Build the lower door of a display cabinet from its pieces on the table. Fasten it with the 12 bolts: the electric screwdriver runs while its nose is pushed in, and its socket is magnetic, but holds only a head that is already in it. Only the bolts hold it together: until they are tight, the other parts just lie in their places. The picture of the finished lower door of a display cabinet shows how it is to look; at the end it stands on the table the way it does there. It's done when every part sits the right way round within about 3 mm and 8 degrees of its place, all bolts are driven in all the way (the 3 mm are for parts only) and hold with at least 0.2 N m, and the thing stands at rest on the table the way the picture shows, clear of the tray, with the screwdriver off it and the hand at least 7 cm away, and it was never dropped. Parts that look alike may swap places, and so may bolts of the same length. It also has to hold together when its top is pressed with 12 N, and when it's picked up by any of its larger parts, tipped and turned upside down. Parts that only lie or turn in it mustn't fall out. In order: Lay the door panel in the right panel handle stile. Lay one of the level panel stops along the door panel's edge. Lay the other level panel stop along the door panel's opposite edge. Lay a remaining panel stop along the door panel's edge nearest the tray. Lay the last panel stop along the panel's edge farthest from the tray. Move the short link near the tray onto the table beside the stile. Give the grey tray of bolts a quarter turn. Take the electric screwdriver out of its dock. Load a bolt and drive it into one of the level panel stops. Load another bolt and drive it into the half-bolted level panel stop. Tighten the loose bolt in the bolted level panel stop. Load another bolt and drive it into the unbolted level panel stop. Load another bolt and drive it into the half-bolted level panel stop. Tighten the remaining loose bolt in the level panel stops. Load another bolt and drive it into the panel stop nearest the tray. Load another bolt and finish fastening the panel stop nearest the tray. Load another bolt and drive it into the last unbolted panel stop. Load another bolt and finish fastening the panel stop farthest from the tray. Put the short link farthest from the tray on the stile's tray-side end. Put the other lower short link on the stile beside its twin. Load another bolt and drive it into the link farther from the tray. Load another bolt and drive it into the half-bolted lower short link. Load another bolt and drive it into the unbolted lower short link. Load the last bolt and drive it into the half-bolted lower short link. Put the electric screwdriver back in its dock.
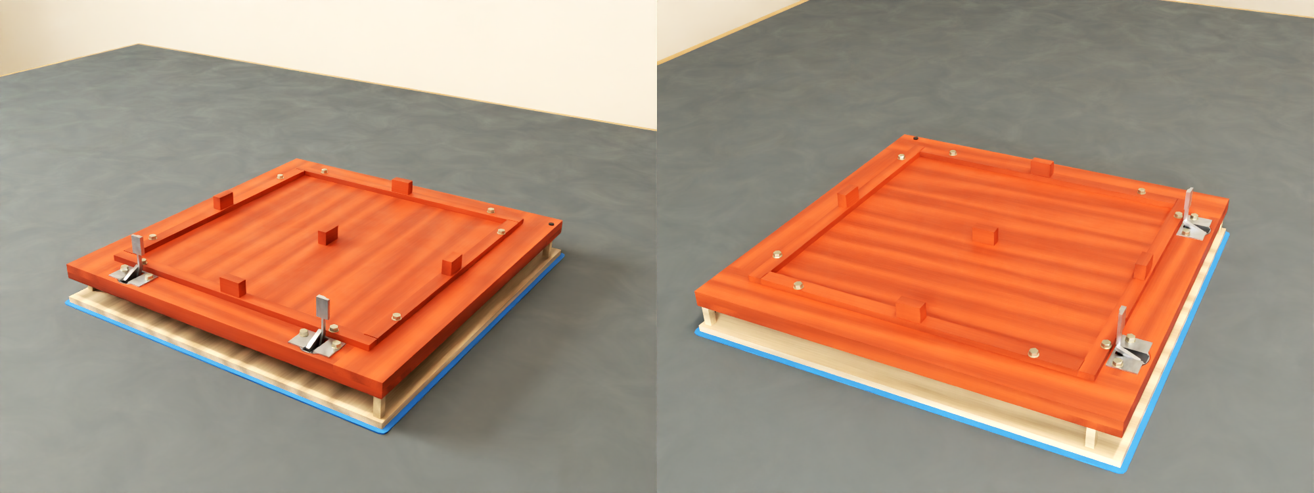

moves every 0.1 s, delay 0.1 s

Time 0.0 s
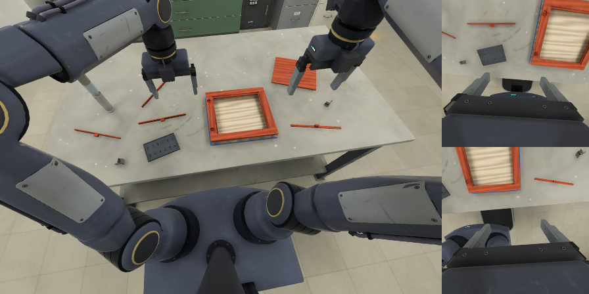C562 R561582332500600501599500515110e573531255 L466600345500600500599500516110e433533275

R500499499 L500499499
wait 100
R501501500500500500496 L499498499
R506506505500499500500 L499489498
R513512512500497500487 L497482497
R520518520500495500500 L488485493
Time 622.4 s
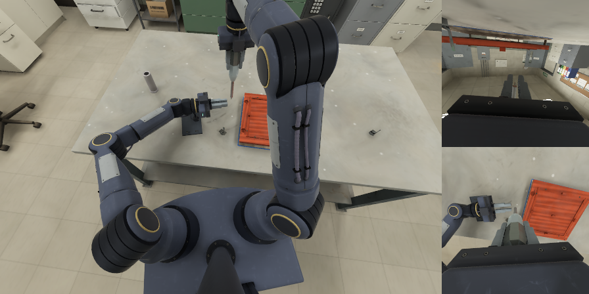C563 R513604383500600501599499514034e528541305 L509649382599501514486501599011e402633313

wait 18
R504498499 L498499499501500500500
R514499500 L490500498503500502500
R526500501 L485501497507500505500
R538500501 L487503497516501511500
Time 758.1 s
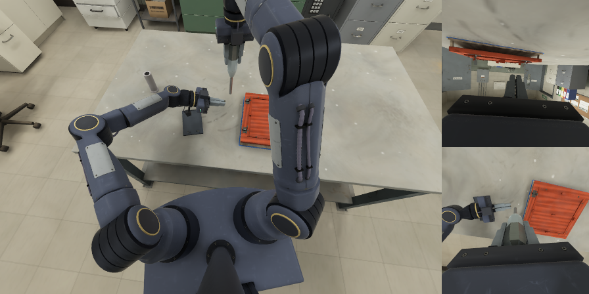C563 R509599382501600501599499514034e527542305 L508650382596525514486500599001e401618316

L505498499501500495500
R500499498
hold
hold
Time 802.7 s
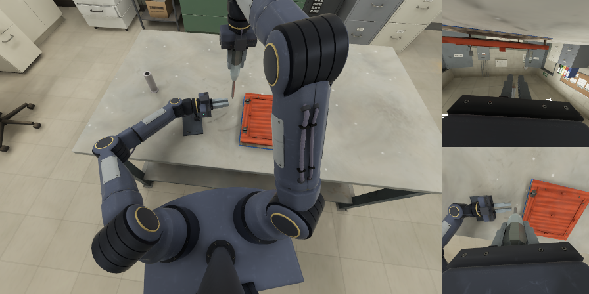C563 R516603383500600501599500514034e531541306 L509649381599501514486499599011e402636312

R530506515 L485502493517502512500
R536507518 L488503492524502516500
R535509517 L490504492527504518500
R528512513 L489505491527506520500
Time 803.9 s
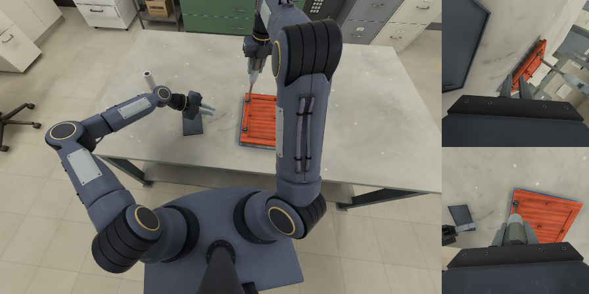C563 R535617393500600501599500514034e536546315 L491655371580558512550423539014e391605308

L487504491520519519505
L486504490519521518500
L486503490518523518500e505486501
L487503491516524518500
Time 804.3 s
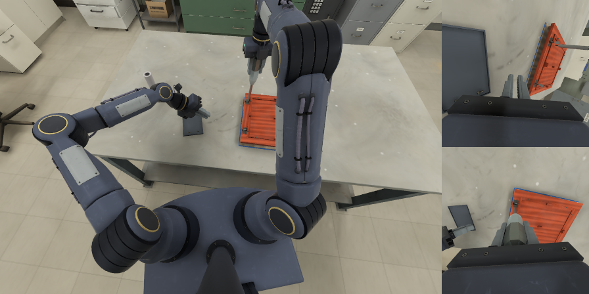C563 R535618393500600501599500514034e536547315 L485658368565575510576435497008e392597308

L486503491515525518500
L486503491514525517500
L486503490513527517500
L486503490511527517500e508490504
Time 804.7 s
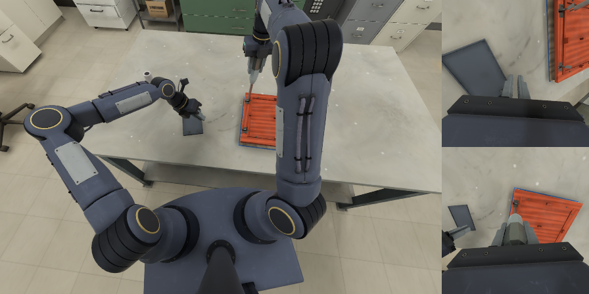C563 R535617393500600501599500514034e536546315 L479659364547588507580462454009e395590308

L485502491509527517500
L486502491508529517503
L486502490506530517503
L485501490504529516503e510495505
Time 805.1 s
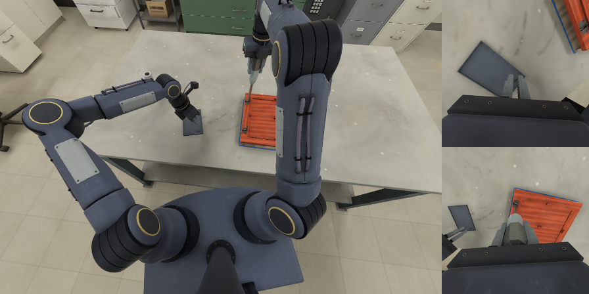C563 R535618393500600501599500514034e536547315 L472661360523597504554491417009e399585310

L485501490502530516503
R500498499 L487503492501527514500
L490506494500521510496
L493510496500513507500
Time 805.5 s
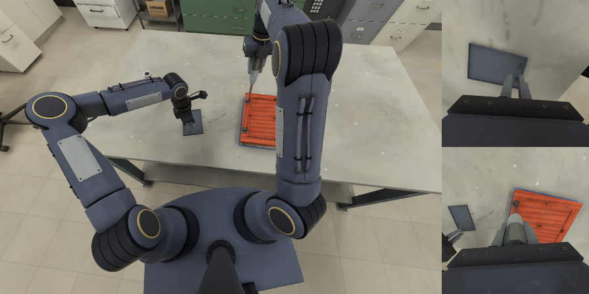C563 R535617393500600501599500514034e536547315 L466662357505600501522500402012e403583312

L497515497500506503500
L500514498500502501500
L500507499
hold
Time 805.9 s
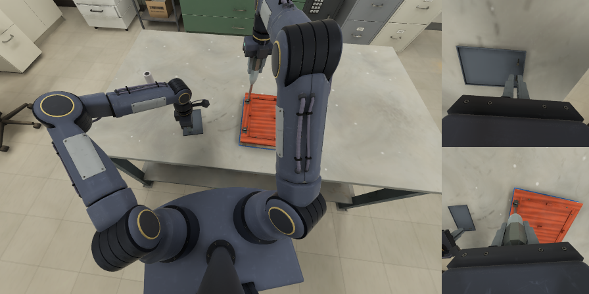C563 R535617393500600501599500514034e536547315 L465668356500600500513500401006e404585313

hold
hold
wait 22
R500500498 L500502499e499506501
R501505497 L500507498
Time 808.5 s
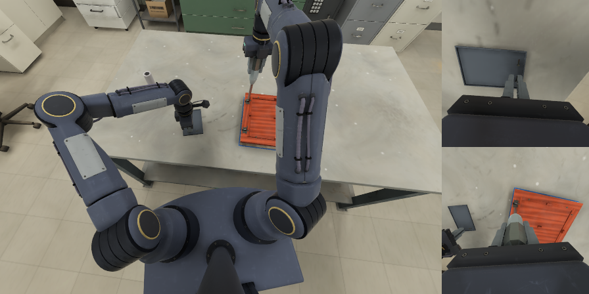C563 R535617393500600501599500514034e536547315 L465668356500600500513500401006e404586313

R501508497 L500510497500501500500
R501508497 L500509497
R500507498 L499507498500500500494
R500504498 L499503499500500500500
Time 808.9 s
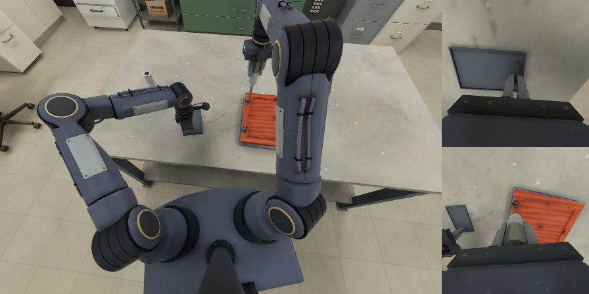C563 R536621393500600501599500514034e536547315 L465671356500600500513500401006e403588314

R500502499
R500500499
R500499499
R500499500
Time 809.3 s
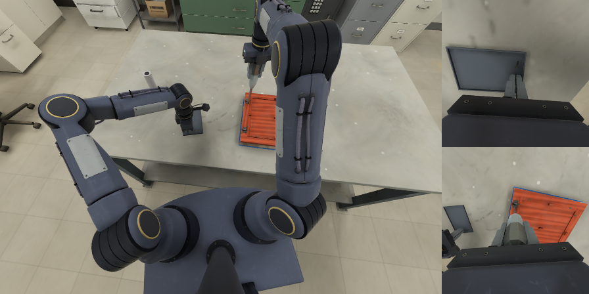C563 R536622393500600501599500514034e536547315 L465671356501600500512500401001e403588314

R500499501
R498499500
R498499498
R499499496
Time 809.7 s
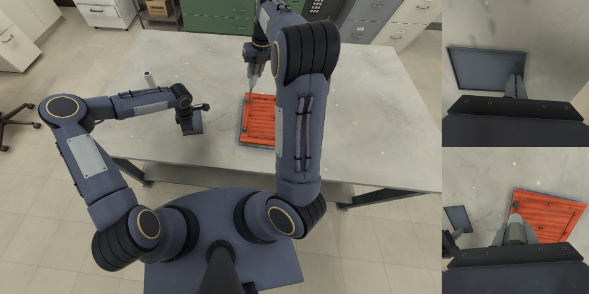C563 R535622393500600501599499514034e536547315 L465671356501600500512500401001e403588314

R501499496
R503499498
hold
R502499501
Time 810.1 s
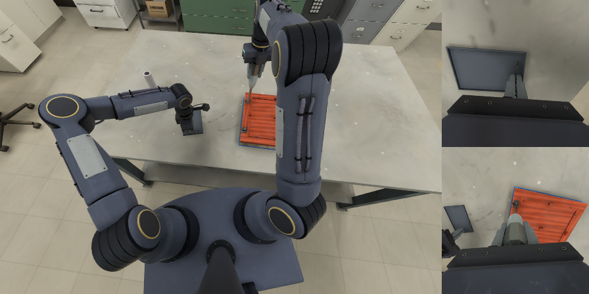C563 R536622392500600501599500514034e536547315 L465671356501600500512500401001e403588314

hold
R499499501
R498498499
R498497498
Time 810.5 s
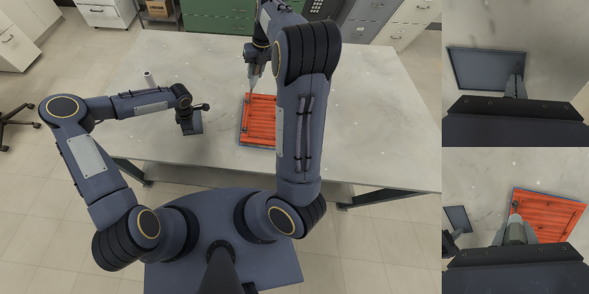C563 R536623393500600501599499514034e536547316 L465671356501600500512500401001e403588314

R499498498
R500499498
hold
R500499499
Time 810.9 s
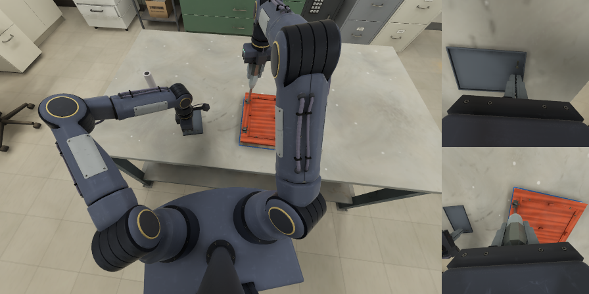C563 R536623393501600501599499514034e536547315 L465671356501600500512500401001e403588314

hold
hold
hold
hold
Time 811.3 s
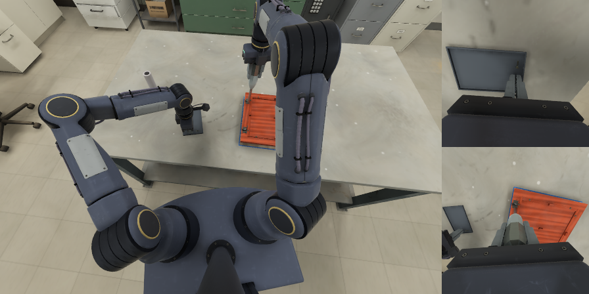C563 R536623393501600501599499514034e536547315 L465671356501600500512500401001e403588314

hold
R500498499500500501500
L500497499
R500500499 L500487499
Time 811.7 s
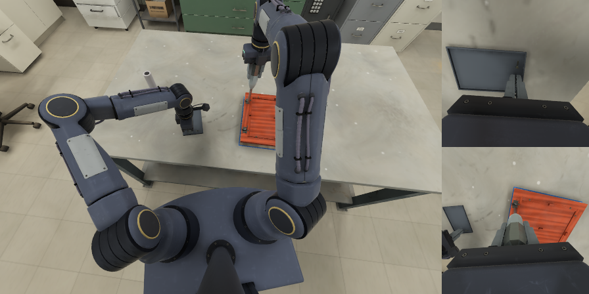C563 R536623393500600501599500514034e536547315 L465671356501600500512500401001e403587314

R499501498 L501476499500498499500
R499502498 L503473500500493497500e497490495
R500502498 L507476503501487494500
R500503499 L511487506500478490500
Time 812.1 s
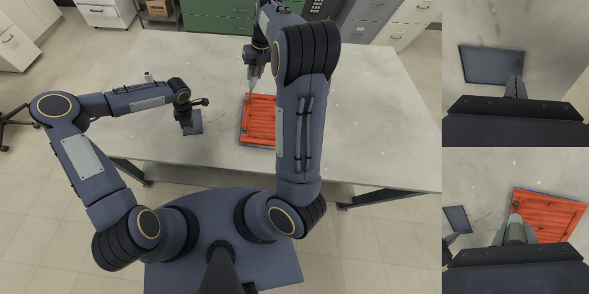C563 R536625393501600501599499514034e536547315 L466663356504600501519500402001e402583311

R500504499 L515494508499472487500
R499504500 L516497509497470486500e494509499
R500504500 L516497509496470486500
L516497508495471486500
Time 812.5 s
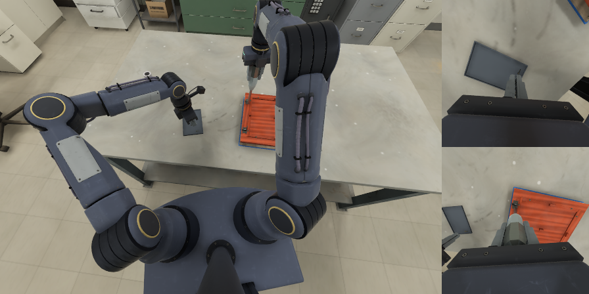C563 R536625393501600501599499514034e536548316 L472660360522598503557490418001e400585311

R500503498 L516496508493471486500e494510499
L516496508492471485500
R499503497 L515496508491472485500
R498503498 L516496508489472484500
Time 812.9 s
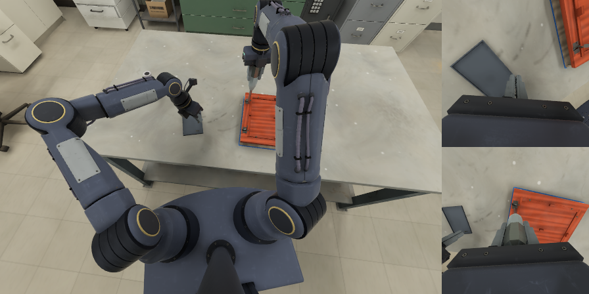C563 R536625393500600502599500514034e536547316 L479658364540591506581468452001e398588310

L516496508487473484500
R499503499 L515496508486474485500e496515501
R500504500 L515496508485475484500
L515496508484477484500
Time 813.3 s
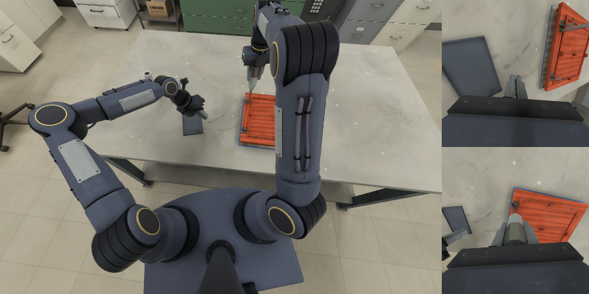C563 R536625393501600501599499514034e536547316 L486656368557581509582443495001e396594310

R501504499 L514495508483477484500
R500504498 L515495508481477484500
L514495508481479484500
R499503498 L515495508480481483500
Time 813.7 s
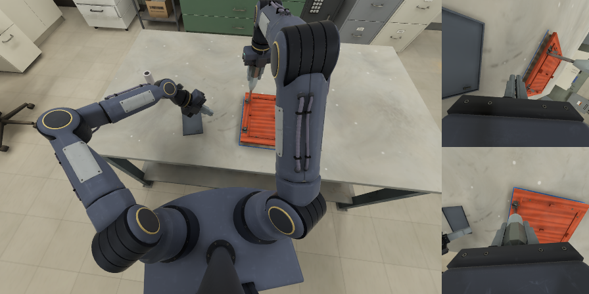C563 R536625393500600501599500514034e536547316 L493654372574567511557430543001e396599311

L515494508478481483500e500523503
L515494508477482483500
L515495508477484483500
R500504498 L514495507476486483500
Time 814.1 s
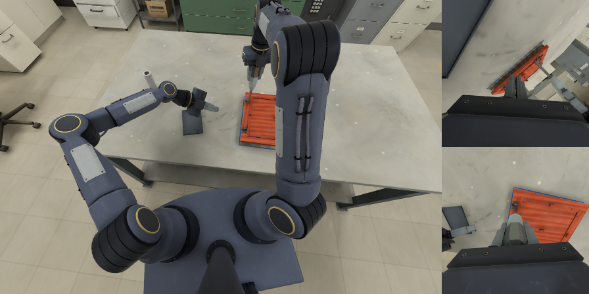C563 R536625393500600501599499514034e536547316 L499652375584552512528438573001e396608313

L514494507475486483500
L514494508474487483500
R500504498 L513494507475490483500
R500504499 L512495507476491483500e508526503
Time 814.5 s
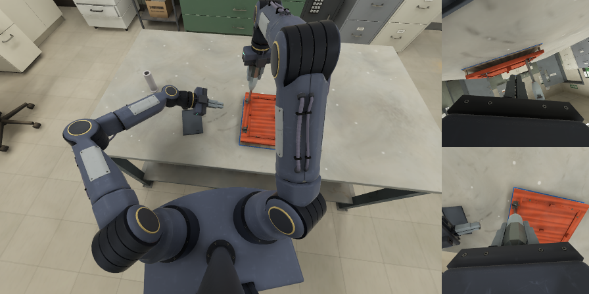C563 R536625393501600502599499514034e536547316 L505650379593534513499468595001e399617314

L511495506479493486500
R499504498 L508497504484496490500
L505498503489497493500
L503498501
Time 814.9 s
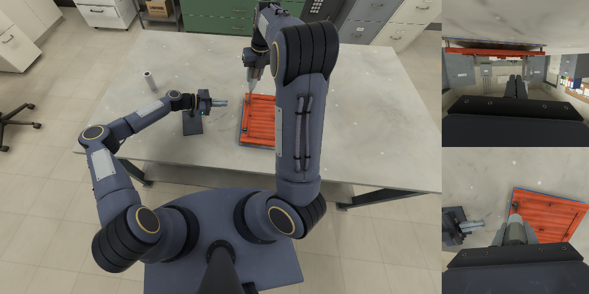C563 R536626393500600501599500514034e536547316 L509650382597520513487498599001e401624315

hold
hold
hold
hold
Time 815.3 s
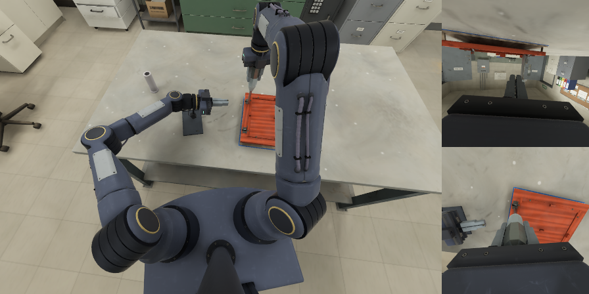C563 R536627393501600502599499514034e536547316 L509649382597519514486500599001e401624315

hold
hold
hold
hold
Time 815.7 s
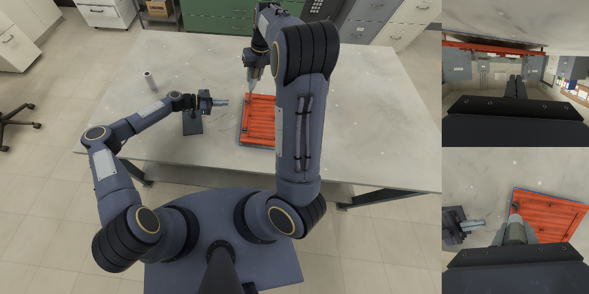C563 R536627393500600502599499515034e536547316 L509649382597519514486500599001e401624315

hold
R500501498
R500500498
R500499498
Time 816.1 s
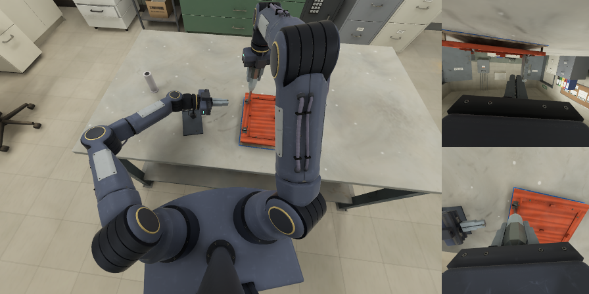C563 R536626393500600502599499514034e536547316 L509649382597519514486500599001e401624315

R500498498
hold
hold
hold
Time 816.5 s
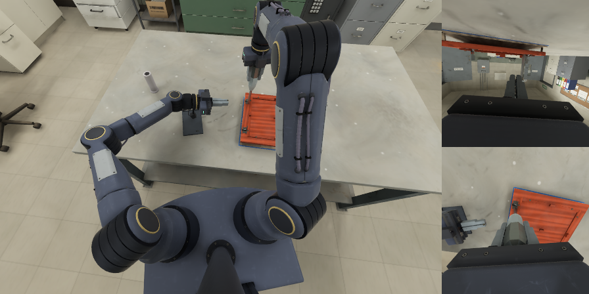C563 R536626393500600502599499514034e536547315 L509649382597519514486500599001e401624315

hold
hold
hold
hold
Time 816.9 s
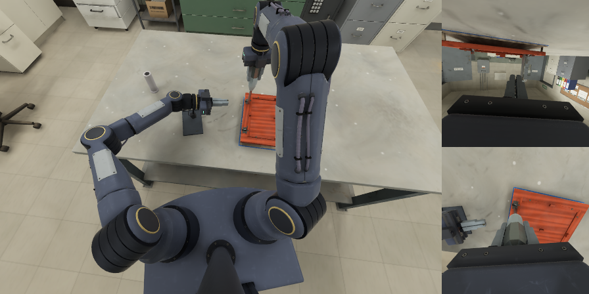C563 R536626393500600502599499514034e536547315 L509649382597519514486500599001e401624315

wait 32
R499497499
R499490499
R500479499
R500467498
R500463498
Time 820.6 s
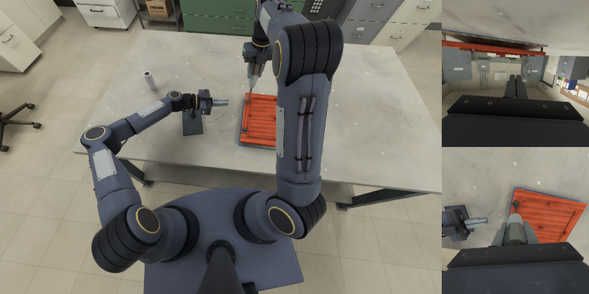C563 R536616392500600501599500514034e537546314 L509649382597519514486500599001e401624315

R497460498
R491463496
R481471492
R470480488
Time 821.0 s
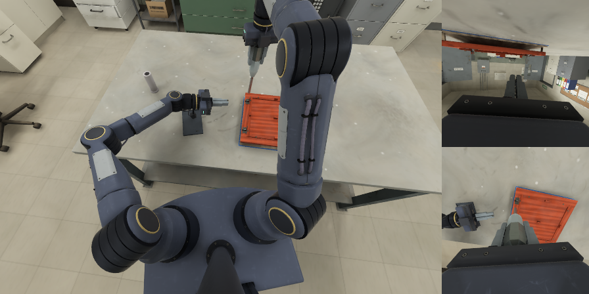C563 R531604391500600501599500514034e536544312 L509649382597519514486500599001e401624315

R461487485e481497491
R458492484
R461495485
R468496486
